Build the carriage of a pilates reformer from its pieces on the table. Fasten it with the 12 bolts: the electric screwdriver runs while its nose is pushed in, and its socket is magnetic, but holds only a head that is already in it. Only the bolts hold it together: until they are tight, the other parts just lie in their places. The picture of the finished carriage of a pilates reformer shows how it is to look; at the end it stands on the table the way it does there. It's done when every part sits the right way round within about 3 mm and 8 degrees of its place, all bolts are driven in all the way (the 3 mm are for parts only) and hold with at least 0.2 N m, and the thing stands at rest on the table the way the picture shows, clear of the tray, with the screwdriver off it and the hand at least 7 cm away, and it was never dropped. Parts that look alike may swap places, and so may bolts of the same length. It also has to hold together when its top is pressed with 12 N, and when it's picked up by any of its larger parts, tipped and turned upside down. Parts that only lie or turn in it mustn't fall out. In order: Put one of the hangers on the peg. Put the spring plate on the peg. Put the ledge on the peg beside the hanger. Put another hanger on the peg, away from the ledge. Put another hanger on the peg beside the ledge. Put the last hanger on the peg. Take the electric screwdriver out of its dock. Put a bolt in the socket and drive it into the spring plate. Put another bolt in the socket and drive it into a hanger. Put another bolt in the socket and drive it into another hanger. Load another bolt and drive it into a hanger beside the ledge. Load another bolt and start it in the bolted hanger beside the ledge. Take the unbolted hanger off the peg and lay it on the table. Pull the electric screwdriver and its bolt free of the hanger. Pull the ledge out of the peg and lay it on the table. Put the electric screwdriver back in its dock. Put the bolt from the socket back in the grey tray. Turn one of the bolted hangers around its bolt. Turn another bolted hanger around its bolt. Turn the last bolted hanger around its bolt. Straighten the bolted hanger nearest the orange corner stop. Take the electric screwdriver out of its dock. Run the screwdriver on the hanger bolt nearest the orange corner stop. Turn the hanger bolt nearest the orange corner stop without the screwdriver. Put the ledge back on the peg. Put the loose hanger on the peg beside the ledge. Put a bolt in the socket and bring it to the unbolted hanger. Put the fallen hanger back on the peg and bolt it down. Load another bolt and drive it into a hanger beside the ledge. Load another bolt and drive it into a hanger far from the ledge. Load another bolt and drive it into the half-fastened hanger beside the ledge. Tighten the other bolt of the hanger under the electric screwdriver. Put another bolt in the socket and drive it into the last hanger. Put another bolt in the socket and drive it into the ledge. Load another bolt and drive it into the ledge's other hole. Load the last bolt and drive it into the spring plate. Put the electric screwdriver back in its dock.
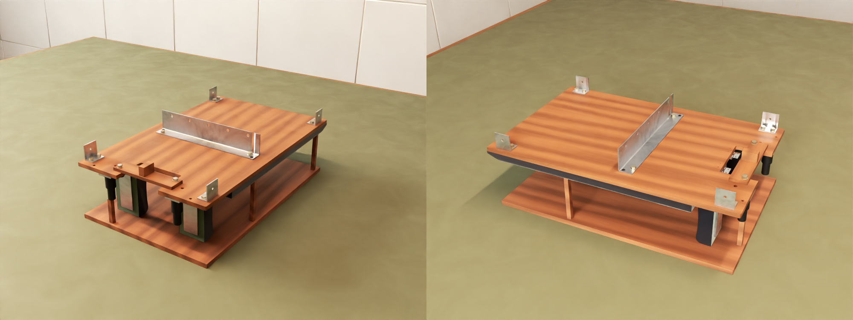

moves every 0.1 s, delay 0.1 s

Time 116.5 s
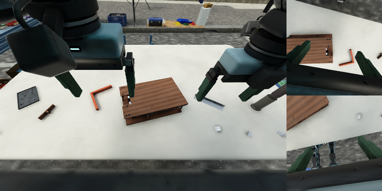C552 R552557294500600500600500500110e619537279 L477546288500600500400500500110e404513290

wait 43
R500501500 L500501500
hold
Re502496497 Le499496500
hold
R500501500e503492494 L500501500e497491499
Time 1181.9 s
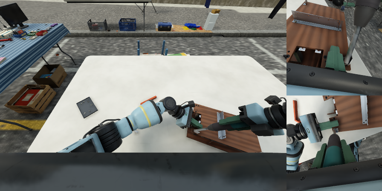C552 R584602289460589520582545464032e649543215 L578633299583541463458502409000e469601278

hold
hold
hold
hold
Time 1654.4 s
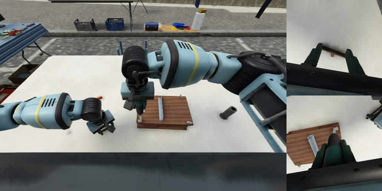C552 R495598308502600501400502499032e571549304 L449644299501600500424501436056e378569276

hold
hold
hold
hold
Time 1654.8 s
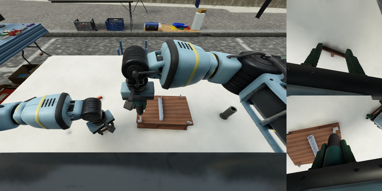C552 R495598308502600501400502499032e571549304 L449644299501600500424501436056e378569276

hold
hold
hold
hold
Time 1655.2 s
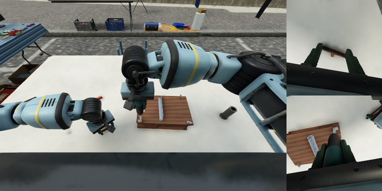C552 R495598308502600501400502499032e571549304 L449644299501600500424501436056e378569276

hold
hold
hold
hold
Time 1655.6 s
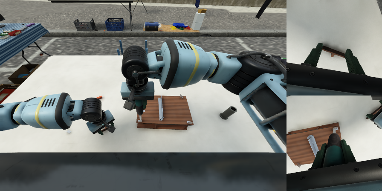C552 R495598308502600501400502499032e571549304 L449644299501600500424501436056e378569276

hold
hold
hold
hold
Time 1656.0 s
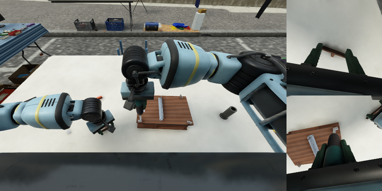C552 R495598308502600501400502499032e571549304 L449644299501600500424501436056e378569276

hold
hold
hold
hold
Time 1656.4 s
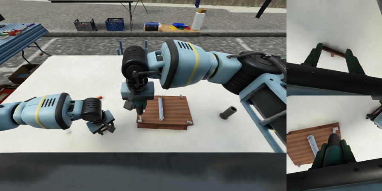C552 R495598308502600501400502499032e571549304 L449644299501600500424501436056e378569276

hold
hold
hold
hold
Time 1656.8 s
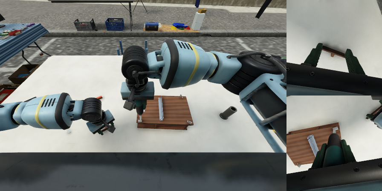C552 R495598308502600501400502499032e571549304 L449644299501600500424501436056e378569276

hold
hold
hold
hold
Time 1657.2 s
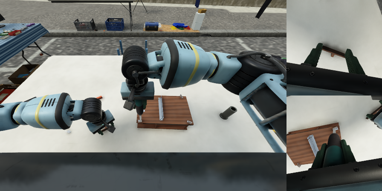C552 R495598308502600501400502499032e571549304 L449644299501600500424501436056e378569276

hold
hold
hold
hold
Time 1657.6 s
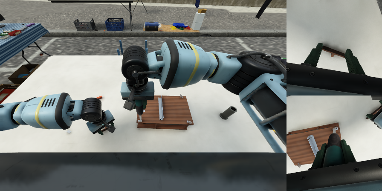C552 R495598308502600501400502499032e571549304 L449644299501600500424501436056e378569276

hold
hold
hold
hold
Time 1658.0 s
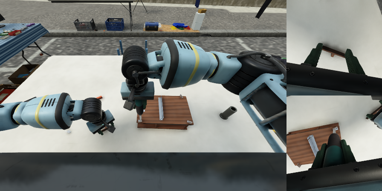C552 R495598308502600501400502499032e571549304 L449644299501600500424501436056e378569276

hold
hold
hold
hold
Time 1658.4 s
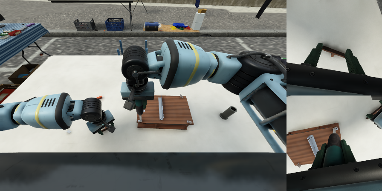C552 R495598308502600501400502499032e571549304 L449644299501600500424501436056e378569276

R499498500
R499498500500500499500
hold
hold
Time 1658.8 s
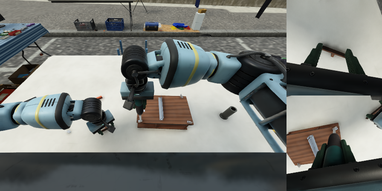C552 R495598308503600501400503499032e570548304 L449644299501600500424501436056e378569276

R500500499
hold
hold
hold
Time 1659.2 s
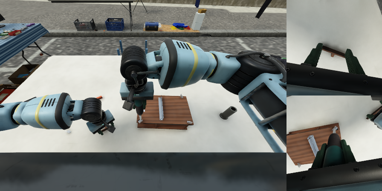C552 R495598308503600501400503499032e570548304 L449644299501600500424501436056e378569276

hold
hold
hold
hold
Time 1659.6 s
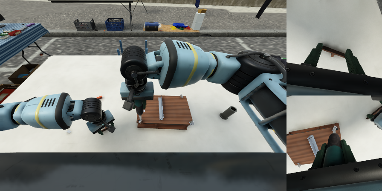C552 R495598308503600501400503499032e570548304 L449644299501600500424501436056e378569276

hold
hold
hold
hold
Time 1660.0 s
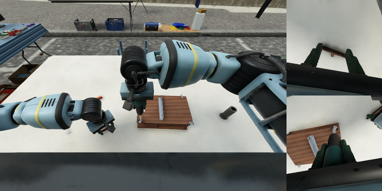C552 R495598308503600501400503499032e570548304 L449644299501600500424501436056e378569276

hold
hold
hold
hold
